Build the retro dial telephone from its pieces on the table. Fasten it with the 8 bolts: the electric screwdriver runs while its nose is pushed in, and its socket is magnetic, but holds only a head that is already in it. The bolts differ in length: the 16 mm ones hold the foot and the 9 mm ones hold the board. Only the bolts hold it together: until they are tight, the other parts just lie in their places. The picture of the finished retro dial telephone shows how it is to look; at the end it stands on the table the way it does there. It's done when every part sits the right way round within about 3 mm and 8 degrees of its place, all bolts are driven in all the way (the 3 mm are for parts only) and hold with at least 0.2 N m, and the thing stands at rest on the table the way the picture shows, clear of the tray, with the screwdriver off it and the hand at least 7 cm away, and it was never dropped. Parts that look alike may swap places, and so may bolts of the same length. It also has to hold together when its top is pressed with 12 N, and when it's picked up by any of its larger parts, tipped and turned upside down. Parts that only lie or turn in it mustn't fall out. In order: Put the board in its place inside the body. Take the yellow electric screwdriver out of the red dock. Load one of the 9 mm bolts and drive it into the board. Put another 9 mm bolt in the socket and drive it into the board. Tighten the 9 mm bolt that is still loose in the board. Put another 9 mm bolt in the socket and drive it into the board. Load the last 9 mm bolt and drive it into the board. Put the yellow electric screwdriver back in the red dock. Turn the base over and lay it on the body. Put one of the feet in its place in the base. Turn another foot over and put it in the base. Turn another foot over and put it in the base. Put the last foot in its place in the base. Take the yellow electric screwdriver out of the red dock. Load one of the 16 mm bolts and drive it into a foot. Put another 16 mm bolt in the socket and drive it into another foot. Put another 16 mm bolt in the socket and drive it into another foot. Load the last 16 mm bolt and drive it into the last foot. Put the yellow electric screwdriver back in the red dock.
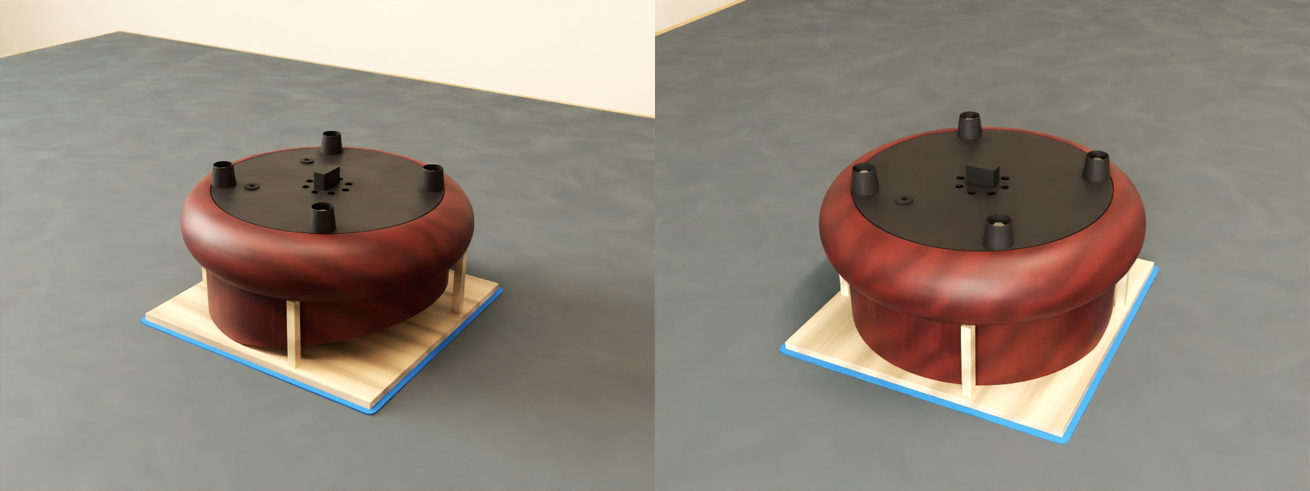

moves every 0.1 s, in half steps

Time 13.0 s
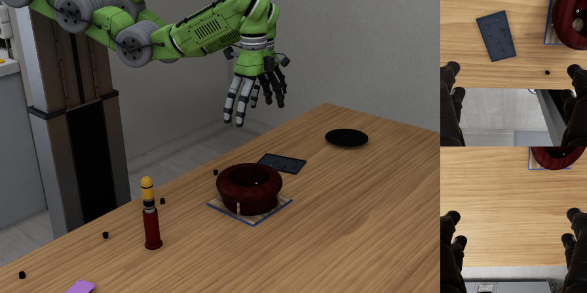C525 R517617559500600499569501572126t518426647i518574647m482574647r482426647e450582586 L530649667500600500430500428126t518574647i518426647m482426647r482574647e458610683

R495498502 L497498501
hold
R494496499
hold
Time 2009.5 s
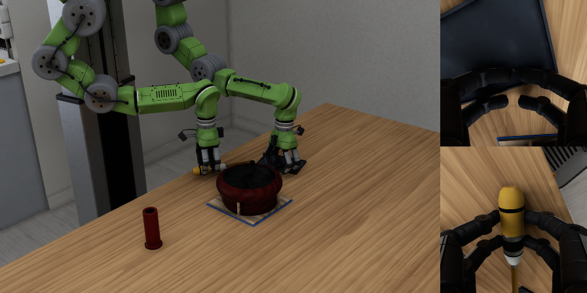C525 R484705657499600499473500596022t519479645i518518644m482518644r482480645e408635649 L543713661494600495561500421011t518513630i518487630m482486630r482514630e486640710

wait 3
Lt500501501
L497502501i500499501
L497502503
L497504503
hold
hold
L497506503t500499501i500500501m500501500r500499500
Lt500499499i500502499m500502499r500498499
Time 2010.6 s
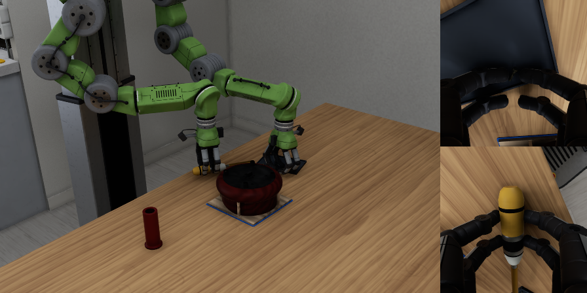C525 R484705657499600499473500596022t519479645i518518644m482518644r482480645e408635649 L543713661494600495561500421010t518513630i518487630m482487630r482513630e486640710

Lt500497499i500505498m500505498r500495498
Li500505498
hold
Lt500498500i500503499m500503499r500498499
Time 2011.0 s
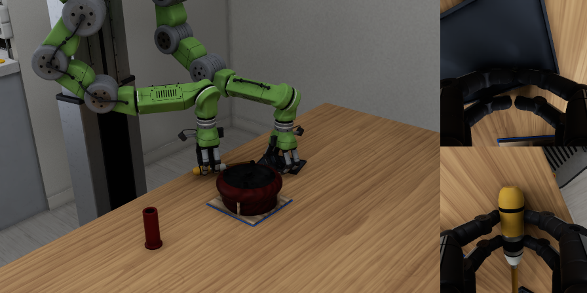C525 R484705657499600499473500596022t519479645i518518644m482518644r482480645e408635649 L542713661494600495561500421003t518510628i518492628m482491629r482509628e485640710

L497504501i500502500r500498500
hold
L497506503t500499501i500502500m500502500r500498500
Lt500499501
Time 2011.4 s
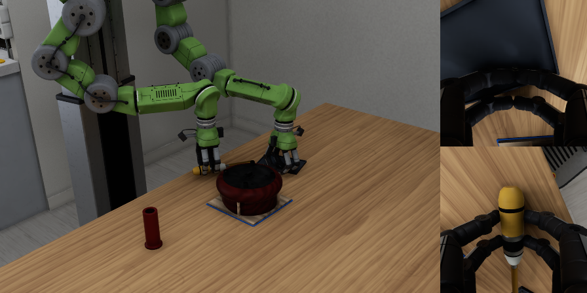C525 R484705657499600499473500596022t519479645i518518644m482518644r482480645e408635649 L542714661494600495562499421000t518509628i518494628m482493628r482507628e486640710

hold
Lt500499501r500498500
hold
Lt500499501i500502500m500502499
Lr500498499
Lt500498501
hold
Rm500463480 Li500503500
hold
Lr500498499
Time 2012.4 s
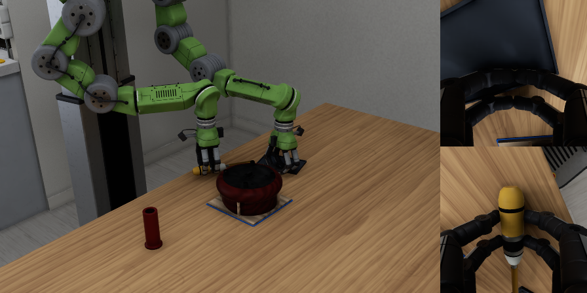C525 R484705657499600499473500596022t519479645i518518644m482518644r482480645e408635649 L543713661495600495561499421000t518508629i518493628m482493629r482507629e486640710

hold
hold
hold
hold
hold
hold
hold
hold
L497506503
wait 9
Rr500541476
hold
L497504503
L497500501
L500492500
L500484500500498500500i500504498m500503499r500497499
L500478500500488500500t500497499i500505498m500504499
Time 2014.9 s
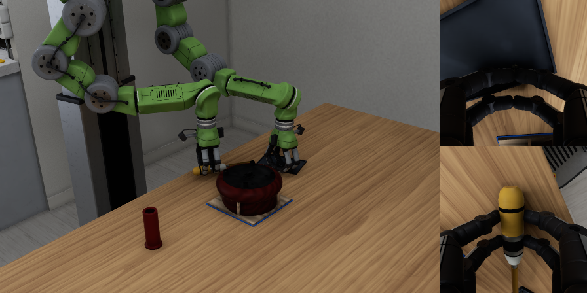C525 R484705657499600499473500596022t519479645i518518644m482518644r482480645e408635649 L543712660494600495562500422000t518508630i518494629m482493629r482507629e486640710

L498478504502476501500t500496498i500505497m500505498r500496498
L500486509504460502500i500506497m500505498r500495498
L503494512504444502500t500495497i500507496m500506497r500493497
Ri500465482 L503496512504436502500t500494496i500508495m500507496r500493496
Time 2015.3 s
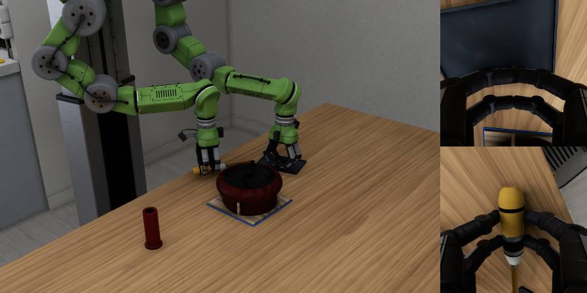C525 R484705657499600499473500596022t519479645i518518644m482518644r482480645e408635649 L543709662495600495582502443000t518508630i518494629m482494629r482506629e485638711

L503498512505434502500t500493496i500509495m500508496r500492496
L502500514505434502500i500510494m500509495r500491495
Ri500464481m500463479 L503498512504432500500t500492495i500511494
L503500512504432500500i500512493m500510494r500490494
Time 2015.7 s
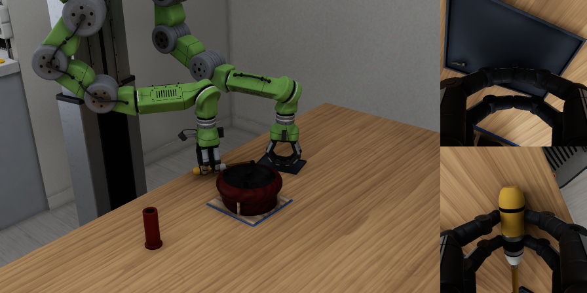C525 R484705657499600499473500596022t519480645i518518644m482518645r482480645e408635649 L544709665496600496600504491000t518507630i518494630m482494629r482506629e485637712

L503498512504432500500t500492494i500512492m500511493r500489493
L502500514504432502500t500491494
L503500512504432502500
L503500512504434500500
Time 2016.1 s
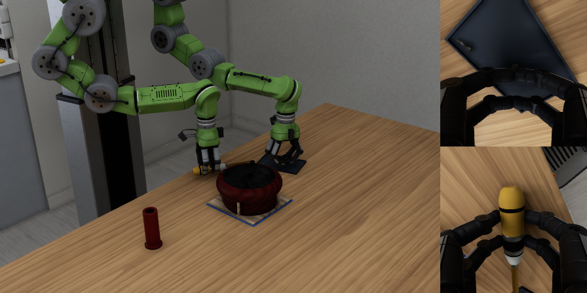C525 R484705657499600499473500596022t519480645i518518644m482518645r482480645e408635649 L545709667496600497590504542000t518507630i518494630m482495629r482506629e485636713

R500498500 L503498512503434499500
R504496502 L503498512503432499500
R512496503 L503498512503432499500
R523496503 L503500512503432499500
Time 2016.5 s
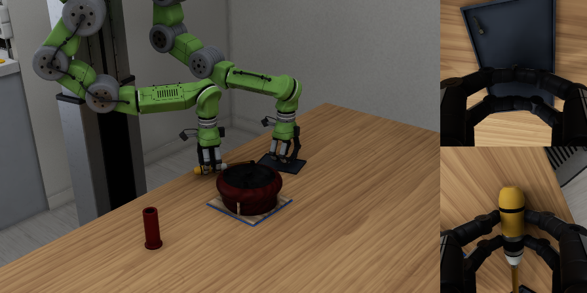C525 R485705657499600499473500596022t519480645i518518644m482518645r482480645e409635649 L547709669498600498563503578000t518507630i518494630m482495629r482506629e485634714

R531496503 L503498512503432499500
R541494505499500497500 L503498512503432499500
R544494509 L503498512503434499500
R544496509 L503498512501436498500
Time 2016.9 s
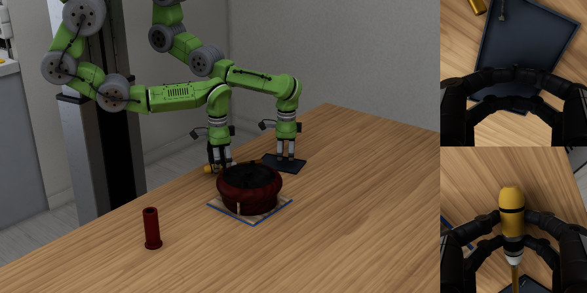C525 R494705658500600499473501596022t519480645i518518644m482518645r482480645e418635650 L548709672499600500509501600000t518507630i518494630m482495629r482506629e484633715

R545494507 L502498510501442498500
R541496507 L500498509500456500500
R534496507 L500498504500472500500
R523498503
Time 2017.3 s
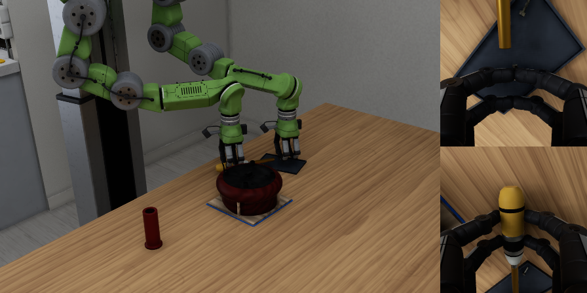C525 R504705660500600499473501596022t519480645i518518644m482518645r482480645e427635652 L549709674500600500475500597000t518507630i518494630m482495629r482506629e484632715

R513496501
L497498501500500500500t500491493
R500496500
hold
